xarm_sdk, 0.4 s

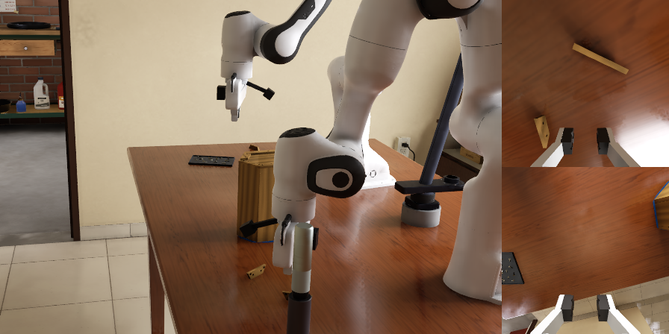R 444 -297 235, 0 1 -100, 34 94 1, 26. L 458 282 48, 0 0 -100, -49 -87 0, 26. Camera 860 1435 626, -25 -92 -29, -97 25 3
right.set_servo_cartesian([443.5, -296.9, 234.6, 179.5, 0.0, 160.3])
right.set_gripper_position(271)
left.set_servo_cartesian([457.7, 282.3, 47.5, 180.0, -0.1, -29.6])
left.set_gripper_position(272)

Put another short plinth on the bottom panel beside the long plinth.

right.set_servo_cartesian([434.2, -393.3, 212.0, 180.0, 0.3, 150.7])
left.set_servo_cartesian([457.6, 282.3, 47.6, 179.9, -0.1, -29.7])
